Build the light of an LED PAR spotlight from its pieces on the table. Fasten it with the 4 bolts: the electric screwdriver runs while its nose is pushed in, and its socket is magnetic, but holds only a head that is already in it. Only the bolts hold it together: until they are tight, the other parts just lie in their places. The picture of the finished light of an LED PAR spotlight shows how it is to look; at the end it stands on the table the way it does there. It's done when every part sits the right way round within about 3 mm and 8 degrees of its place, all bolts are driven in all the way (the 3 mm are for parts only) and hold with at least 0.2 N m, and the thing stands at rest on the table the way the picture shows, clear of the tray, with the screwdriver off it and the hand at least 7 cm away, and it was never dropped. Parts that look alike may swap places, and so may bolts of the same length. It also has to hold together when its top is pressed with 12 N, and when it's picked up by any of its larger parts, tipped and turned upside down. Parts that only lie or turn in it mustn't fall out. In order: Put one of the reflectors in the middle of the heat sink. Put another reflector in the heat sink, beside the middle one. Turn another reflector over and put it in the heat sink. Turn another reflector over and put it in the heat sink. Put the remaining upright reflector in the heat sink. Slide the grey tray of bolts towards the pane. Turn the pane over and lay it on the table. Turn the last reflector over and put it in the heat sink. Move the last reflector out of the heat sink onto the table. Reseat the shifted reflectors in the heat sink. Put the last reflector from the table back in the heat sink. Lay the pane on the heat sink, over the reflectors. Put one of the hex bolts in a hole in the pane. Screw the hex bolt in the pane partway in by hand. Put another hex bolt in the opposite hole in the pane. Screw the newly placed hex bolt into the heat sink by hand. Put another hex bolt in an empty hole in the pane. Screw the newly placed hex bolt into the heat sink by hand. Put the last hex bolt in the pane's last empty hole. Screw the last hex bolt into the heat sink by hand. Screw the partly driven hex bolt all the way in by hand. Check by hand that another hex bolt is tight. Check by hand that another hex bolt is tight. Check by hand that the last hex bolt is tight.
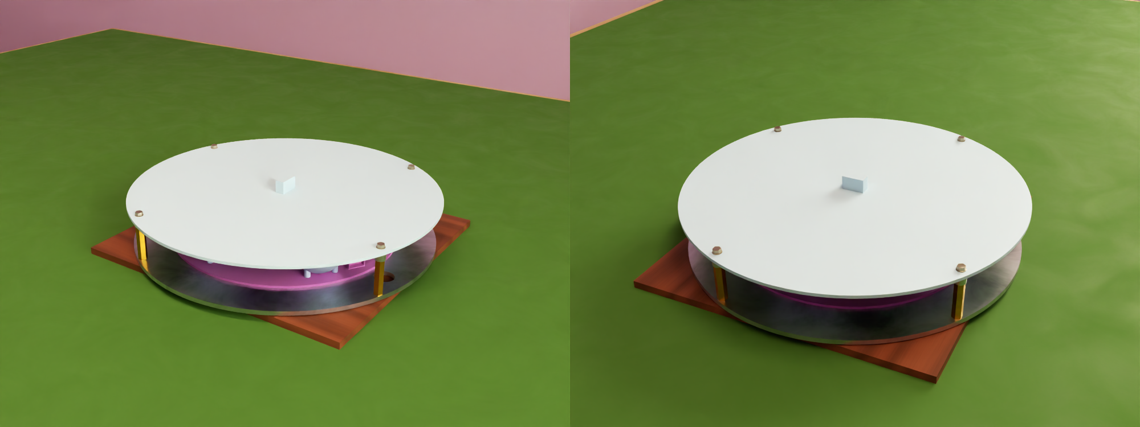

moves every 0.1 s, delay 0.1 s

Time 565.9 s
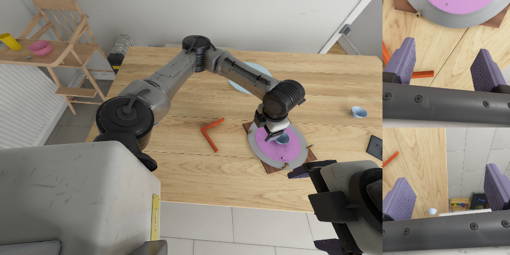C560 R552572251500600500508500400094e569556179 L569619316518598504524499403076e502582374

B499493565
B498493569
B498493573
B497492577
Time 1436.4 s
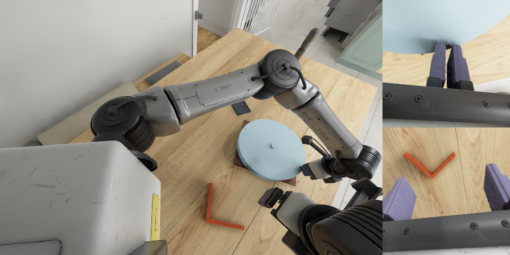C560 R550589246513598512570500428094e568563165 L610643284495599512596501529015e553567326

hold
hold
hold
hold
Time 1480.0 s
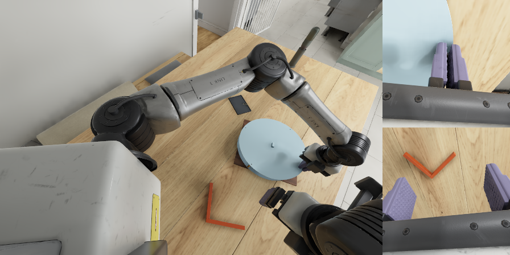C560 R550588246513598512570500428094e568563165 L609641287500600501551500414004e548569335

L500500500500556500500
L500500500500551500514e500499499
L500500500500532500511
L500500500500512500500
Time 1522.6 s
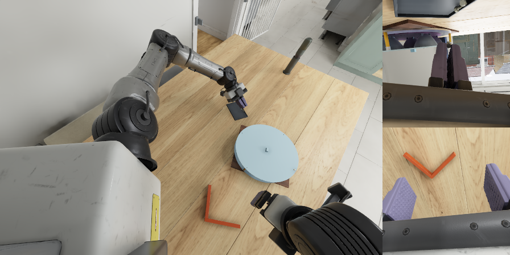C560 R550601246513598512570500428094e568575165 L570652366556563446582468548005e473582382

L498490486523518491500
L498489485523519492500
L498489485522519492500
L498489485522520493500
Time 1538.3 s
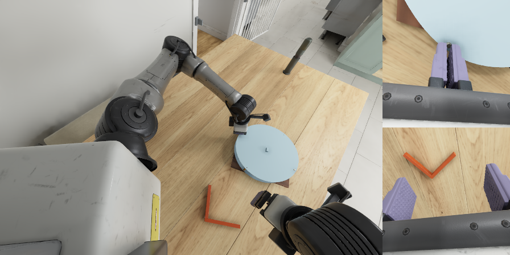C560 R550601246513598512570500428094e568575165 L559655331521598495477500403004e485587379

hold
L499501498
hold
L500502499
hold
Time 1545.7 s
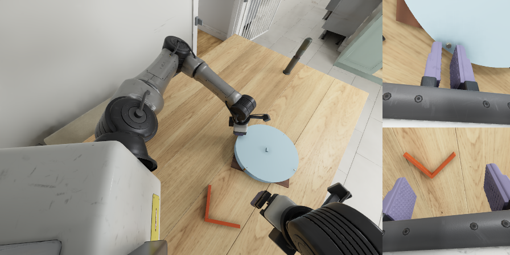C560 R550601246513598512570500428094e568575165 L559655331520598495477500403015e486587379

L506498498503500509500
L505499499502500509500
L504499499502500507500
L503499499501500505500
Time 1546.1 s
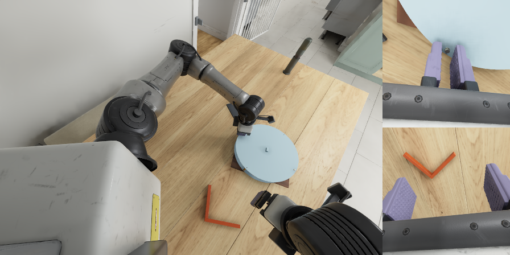C560 R550601246513598512570500428094e568575165 L561654331507600498477500403015e493590377

L502499499501500504500
L502500500501500503500
L502500500501500502500
L501500499501500502500
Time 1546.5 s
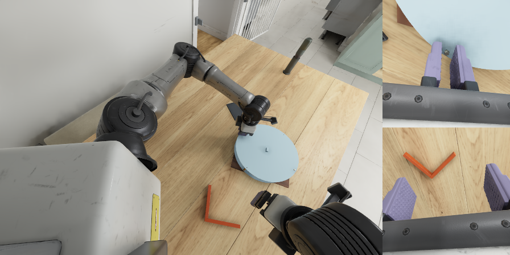C560 R550601246513598512570500428094e568575165 L562654330502600500477501403015e495591376

hold
hold
hold
hold
hold
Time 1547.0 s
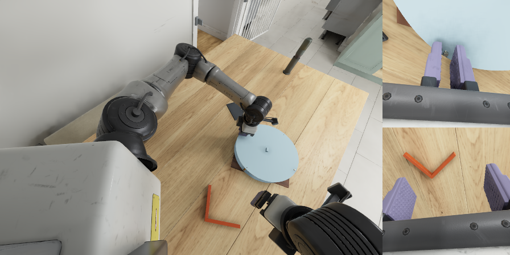C560 R550601246513598512570500428094e568575165 L562654330501600501477501403015e496591375

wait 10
L500500500500498500500
L500500500499493500500
L500500500499485500500
L499500500500476500500
L499500500500470500500
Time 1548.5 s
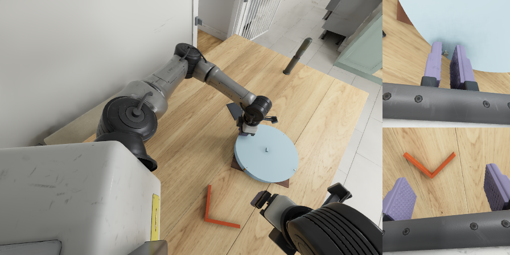C560 R550601246513598512570500428094e568575165 L562654330501600500492500400015e495591375

L500500500500467500500
L500500501500469500500
L500500500500480500500
hold
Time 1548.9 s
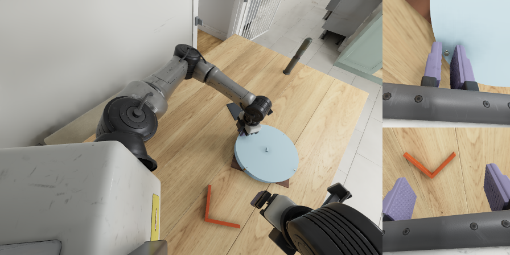C560 R550601246513598512570500428094e568575165 L562654331501600501535501406015e495592375

hold
hold
hold
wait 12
L500500500500498500500
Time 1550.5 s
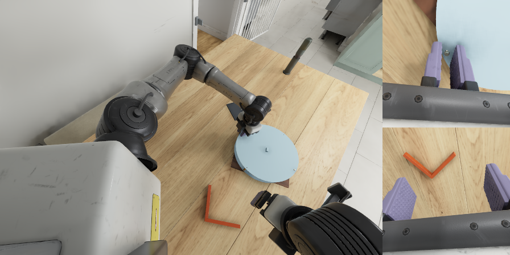C560 R550601246513598512570500428094e568575165 L562654331501600501537501407015e495592375

L500500500500491500500
L500500500500480500500
L500500500500465500500
L501500500500453500500
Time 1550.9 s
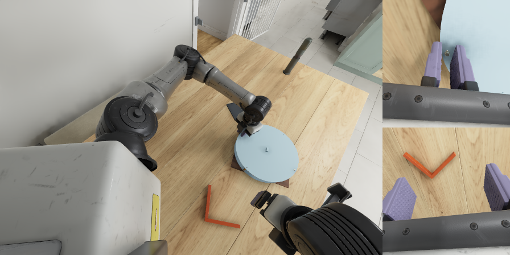C560 R550601246513598512570500428094e568575165 L562654331500600501561501421015e495593375

L500500500500448500500
L500500500500447500500
L500500500500447500500
L500500500500447500500
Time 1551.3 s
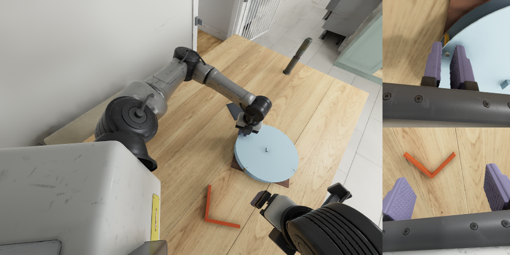C560 R550601246513598512570500428094e568575165 L562654331499600502599501484015e494594375

L500500500500447500500e499500499
L500500500500447500500
L501500500500447500500
L500501500500447500500
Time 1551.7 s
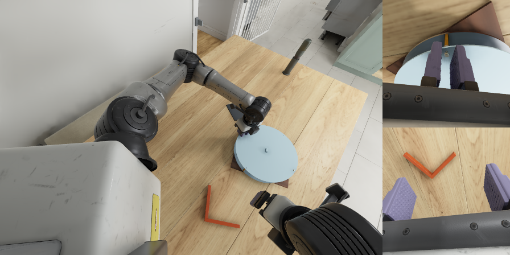C560 R550603246513598512570500428094e568575165 L561655331498600501583501556015e494596374

L500500500500447499500
L500500501500447500500
L500500500500447500500
L500500500500447500500
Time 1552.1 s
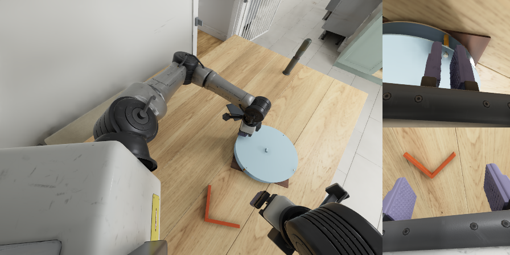C560 R550602246513598512570500428094e568575165 L561655331498600500521500598015e493598374

L500500500500447500500
L500500500500447500500
L500500499500447500500e500502500
L500500499500447500500
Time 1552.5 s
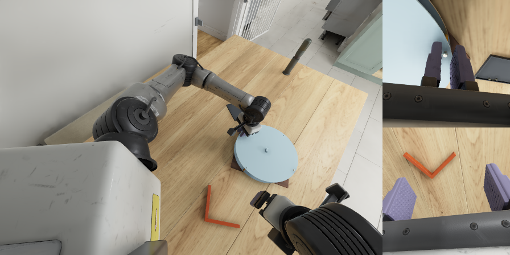C560 R550602246513598512570500428094e568575165 L561655330498600499448500585015e493600374

L500500500500447500500
L500500500500447500500
L500500500500447500500
L500499500500447500500
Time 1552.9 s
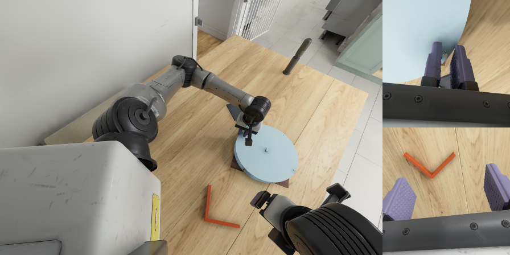C560 R550602246513598512570500428094e568575165 L561654330500600499403500526015e492602373

L499500500500447500500
L500500500500455500500
L500500500500474500500
hold
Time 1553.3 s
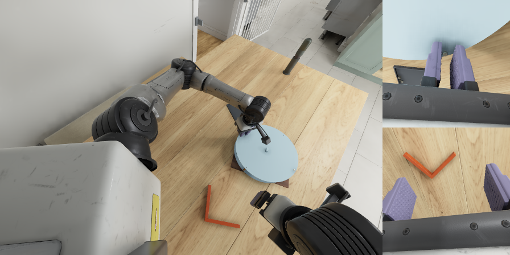C560 R550602246513598512570500428094e568575165 L562654330500600499406500466015e491604372

L500500500
hold
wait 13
L500501500500500501484
hold
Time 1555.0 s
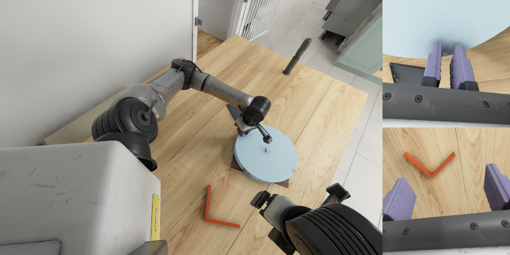C560 R550602246513598512570500428094e568575165 L562654330500600499406500466015e492604372

hold
hold
hold
hold
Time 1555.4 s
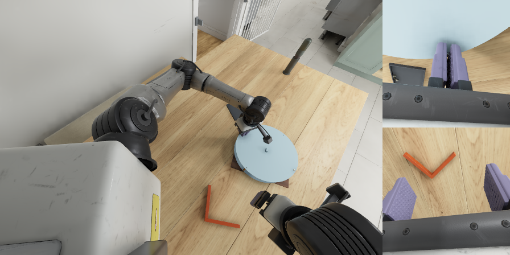C560 R550602246513598512570500428094e568575165 L562655330500600499406499466005e492604372

L500500500500502500500
L500500501500520500500
L500501501500541500500
L500501501500553500500
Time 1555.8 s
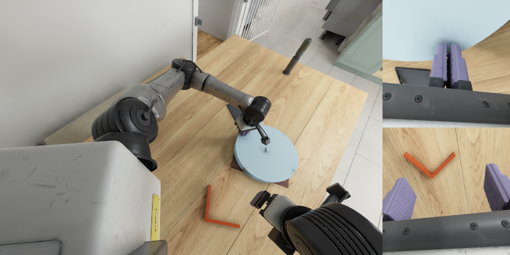C560 R550602246513598512570500428094e568575165 L561655330499600499400499493005e492603373

L500501501500556500500
L500501501500556500500
L500501501500556500500
L500501501500556500500
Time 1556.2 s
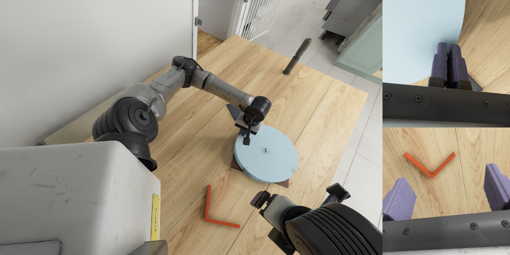C560 R550602246513598512570500428094e568575165 L561655330498600499426499567005e493601373

L500501500500557499500
L500501500500556499500
L500501500500556500500
L500501499500556500500e503493502
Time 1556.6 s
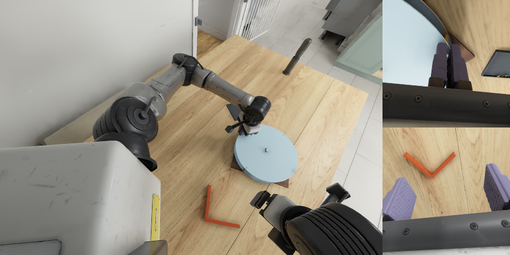C560 R550602246513598512570500428094e568575165 L561655331498600500497500600005e493599374

L500501499500556500500
L499501499500557500500
L499501499500556500500
L499501499500556500500
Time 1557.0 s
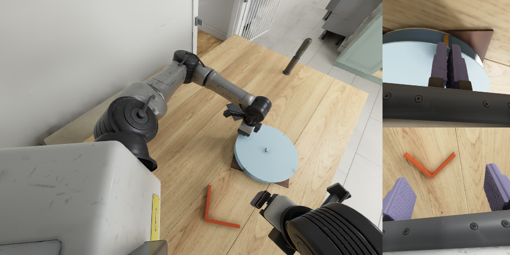C560 R550602246513598512570500428094e568575165 L561654331498600501570500571005e494596374

L499501499500556500500
L499501499500557500500
L499501499500557501500
L499501499500557501500
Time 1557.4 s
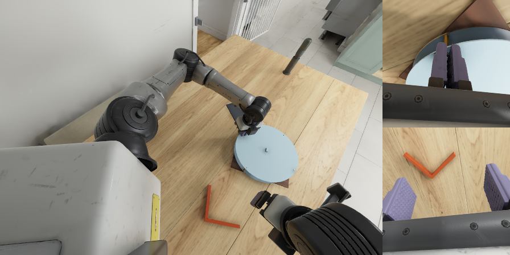C560 R550602246513598512570500428094e568575165 L562654331500600502600500499005e494595375

L499501499499556501500
L499501499499556500500
L499501499499556500500
L499501500499556501500
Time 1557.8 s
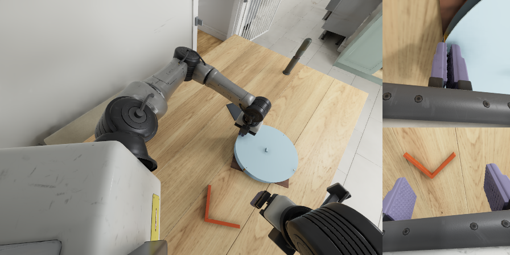C560 R550602246513598512570500428094e568575165 L562654331501600502569500427005e495594375

L498501500500557501500e502493501
L498501500500557501500
L498501500500554501515
L499501500500536501511
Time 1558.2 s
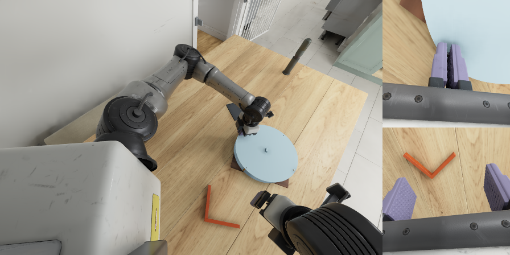C560 R550602246513598512570500428094e568575165 L562655330501600500496500400005e495592375

hold
hold
hold
hold
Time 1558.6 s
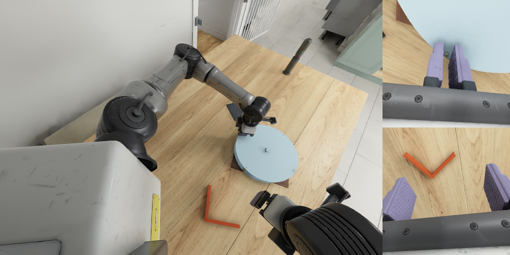C560 R550602246513598512570500428094e568575165 L562655330501600500483500402015e495591375

L500499501500498500500
L501499500500483500500
L501499500500464500500
L501499500500454500500
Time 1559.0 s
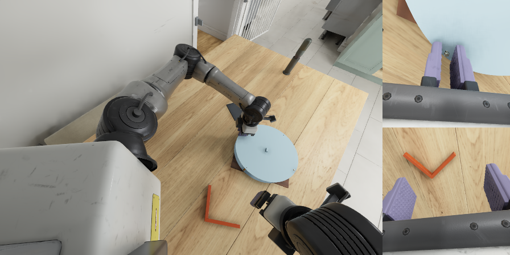C560 R550602246513598512570500428094e568575165 L562655330501600500507500400015e495592375

L500499500500451500500
L500500500500451500500
L501500500500451500500
L500500500500452500500
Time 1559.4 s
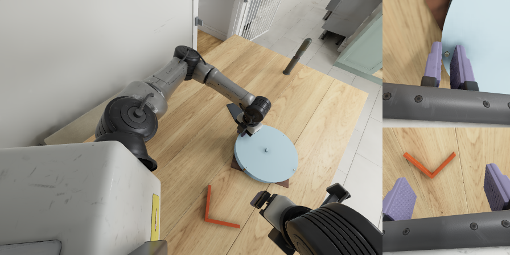C560 R550602246513598512570500428094e568575165 L562655331500600501570501428015e495593375

L500500500500452500500
L500500500500452500500
L500501500500451500500
L500500499500451500500e500500500
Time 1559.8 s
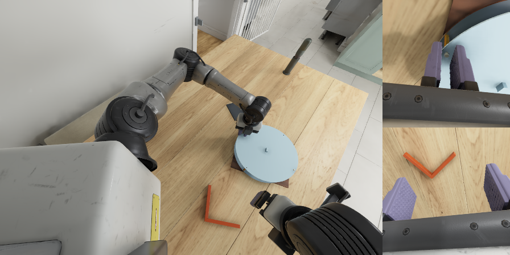C560 R550602246513598512570500428094e568575165 L562655331499600501599501490015e494595375

L500500499500453500500
L500500500500469500500
L500500500500487500500
hold
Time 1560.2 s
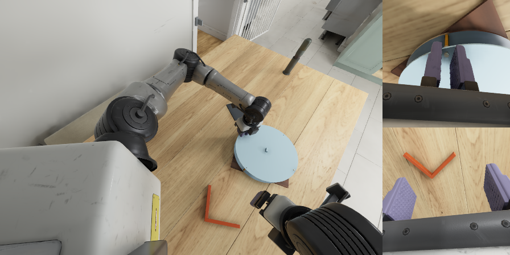C560 R550602246513598512570500428094e568575165 L561655331499600501594501535015e494595375

hold
hold
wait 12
L500500500500497500500
L500500500500490500500
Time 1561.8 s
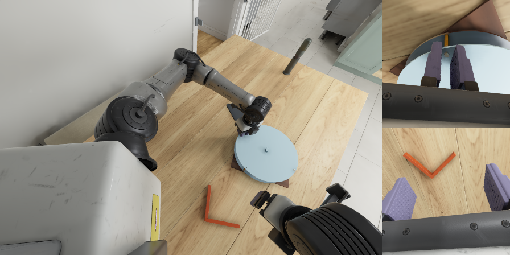C560 R550602246513598512570500428094e568575165 L561655331499600501593501536015e494595375

L500499500500477500500
L500499500500462500500
L500500500500451500500
L500501500500448500500
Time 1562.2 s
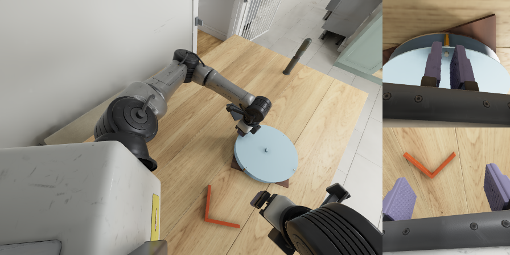C560 R550602246513598512570500428094e568575165 L561654331498600501566501575015e494596374

L500500500500447500500
L500500500500447500500
L500500500500447500500
L500501500500447500500
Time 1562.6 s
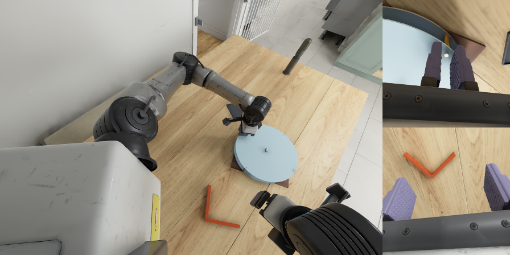C560 R550602246513598512570500428094e568575165 L561655331498600500496500600015e493599374

L500500500500448500500
L500500500500448500500
L500500500500447500500
L500500500500447500500e500502499
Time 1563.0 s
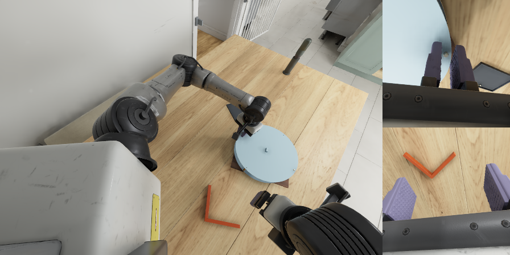C560 R550602246513598512570500428094e568575165 L561655330499600499428500570015e492601373

L500500500500447500500
L500499500500447500500
L500500500500447500500
L500500500500447501500
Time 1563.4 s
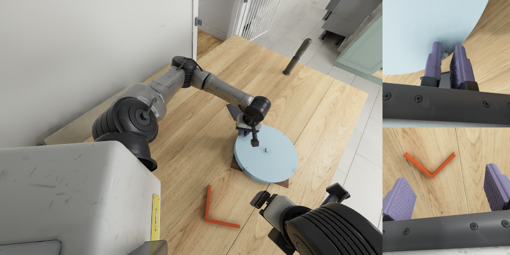C560 R550602246513598512570500428094e568575165 L561655330500600499400500501015e492602373

L500500500500458501500
L500500500500478500500
hold
hold
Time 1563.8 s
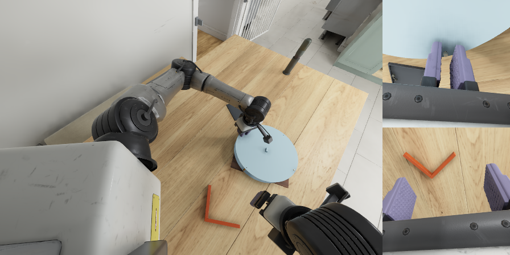C560 R550602246513598512570500428094e568575165 L562655330500600499407500464015e492604372

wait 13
L500500500500500500484
hold
hold
hold
hold
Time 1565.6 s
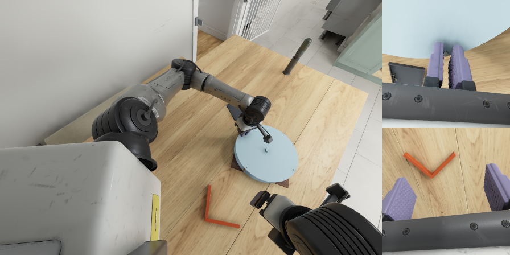C560 R550602246513598512570500428094e568575165 L562655330500600499407500464005e492604372

hold
L499501500500507500500
L500500500500500500500
hold
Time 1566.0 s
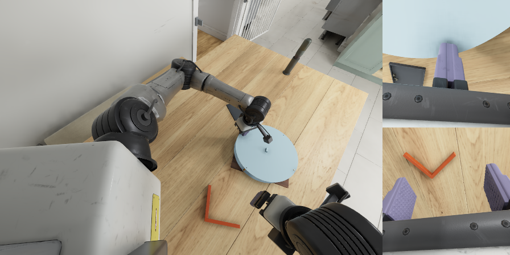C560 R550602246513598512570500428094e568575165 L562654330500600499405500469000e492604372

hold
hold
hold
hold
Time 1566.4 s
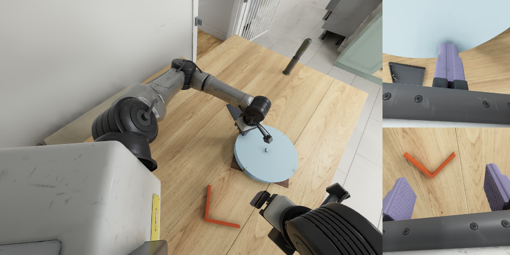C560 R550602246513598512570500428094e568575165 L562654330500600499407500464000e492604372

hold
hold
hold
L500500500500500500516
hold
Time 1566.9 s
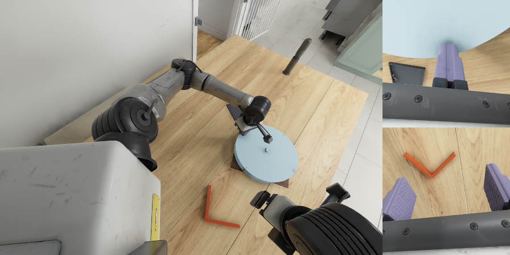C560 R550602246513598512570500428094e568575165 L562654330500600499407500464000e492604372

hold
hold
hold
hold
